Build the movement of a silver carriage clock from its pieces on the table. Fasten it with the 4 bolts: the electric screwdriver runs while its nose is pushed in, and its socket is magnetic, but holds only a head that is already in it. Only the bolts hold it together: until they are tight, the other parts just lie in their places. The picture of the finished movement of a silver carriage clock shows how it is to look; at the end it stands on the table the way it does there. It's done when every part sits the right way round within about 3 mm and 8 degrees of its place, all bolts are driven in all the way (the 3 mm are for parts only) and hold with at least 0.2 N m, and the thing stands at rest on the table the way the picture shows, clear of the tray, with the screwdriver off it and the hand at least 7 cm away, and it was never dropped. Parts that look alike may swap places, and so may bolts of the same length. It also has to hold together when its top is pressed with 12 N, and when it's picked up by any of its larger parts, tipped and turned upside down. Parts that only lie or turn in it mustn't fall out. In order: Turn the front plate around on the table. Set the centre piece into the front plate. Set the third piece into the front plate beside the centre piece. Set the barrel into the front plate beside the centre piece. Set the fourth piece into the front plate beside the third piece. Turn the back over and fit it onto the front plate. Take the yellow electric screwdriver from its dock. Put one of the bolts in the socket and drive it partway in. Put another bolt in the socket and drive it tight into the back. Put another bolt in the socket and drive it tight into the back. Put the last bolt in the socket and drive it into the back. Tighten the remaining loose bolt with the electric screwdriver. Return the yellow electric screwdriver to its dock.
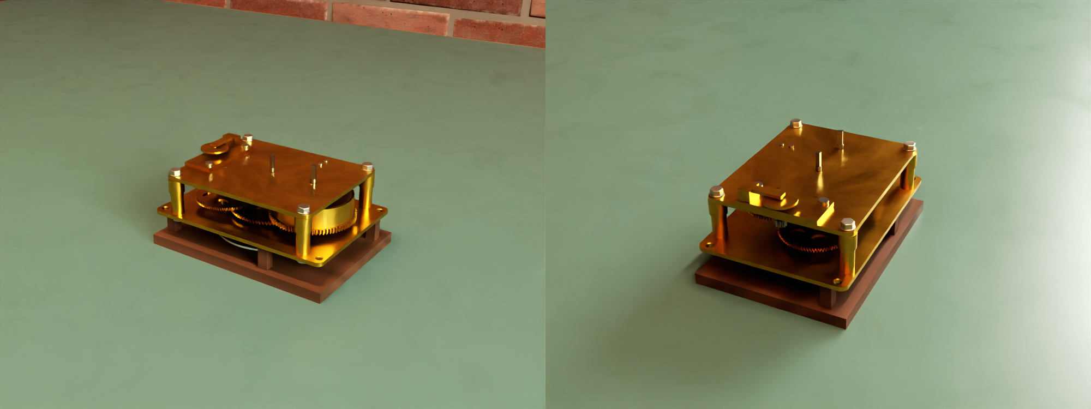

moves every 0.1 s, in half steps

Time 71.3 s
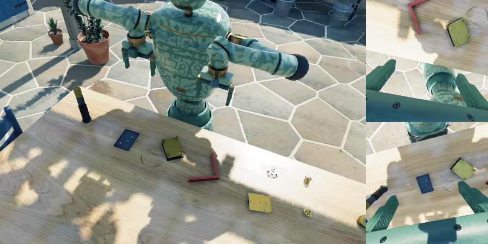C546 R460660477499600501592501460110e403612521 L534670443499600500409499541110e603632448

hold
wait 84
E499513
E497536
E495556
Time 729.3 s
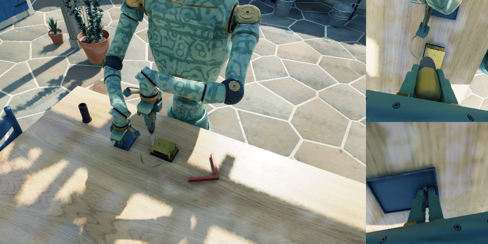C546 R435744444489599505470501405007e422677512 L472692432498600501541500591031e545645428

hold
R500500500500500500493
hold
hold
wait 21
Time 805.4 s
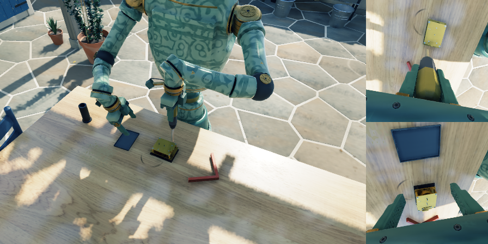C546 R447712448538592506519486597083e413672514 L494677425499600500541500591031e566634421

hold
hold
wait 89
R496498502 L496498502
R490496507 L490498507
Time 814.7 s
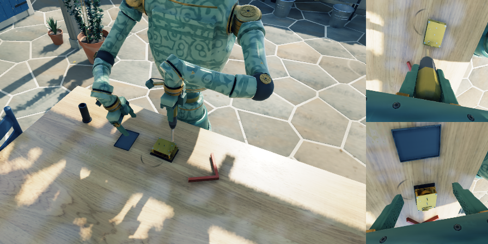C546 R447712448538592505519487597090e412672514 L494677425499600500541500591031e566634421

R476490515 L479498516
R457482526 L462496528
R441476534 L447496537
R427472542e455480540 L436498547e431504507
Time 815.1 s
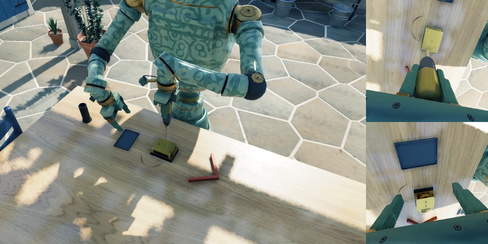C546 R438709452538592505519487597090e406669519 L486677430499600500541500591031e558633421

R422470546 L430500549
R419468548 L428500550
R417468549 L428500550
R415466550 L427500553
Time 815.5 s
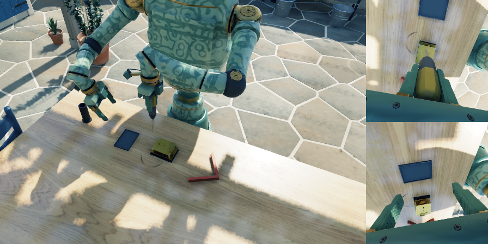C546 R421702462538592504519487597090e395663530 L471678440499600500541500591031e541633425

R421468549e463466545 L431500551e427504529
R429472543 L437500546
R445478534 L451502538
R462484522 L468498526
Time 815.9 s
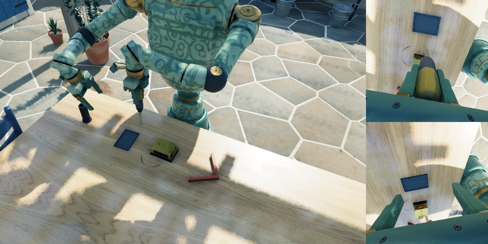C546 R406697471538592505519487597090e389657539 L458678450499600500541500591031e527633431

R479490512 L481496515
R494496505
hold
hold
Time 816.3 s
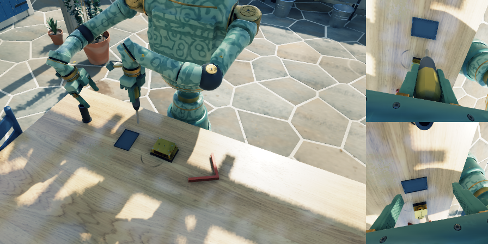C546 R403696473538592505519487597090e387655540 L455678452499600500541500591031e525633432

hold
hold
B500498500
B500494500
B500487500
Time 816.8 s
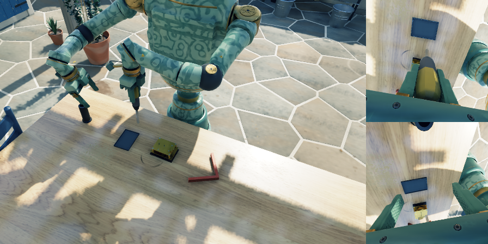C546 R402696473538592505519487597090e387655541 L455678452499600500541500591031e524633433

B500480500
B500473500
B501467500
B501461500
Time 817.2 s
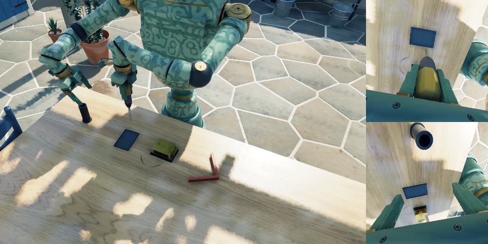C546 R392695477538592505519487597090e377655545 L445678457499600500541500591031e514633437

B501457500
B500453500
B500450500
B501448500
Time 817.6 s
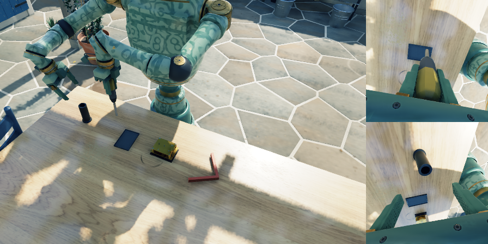C546 R375696485538592505519487597090e359655553 L427678464499600500541500591031e496633445

B501447500
B501446500
B500448500
B500450500
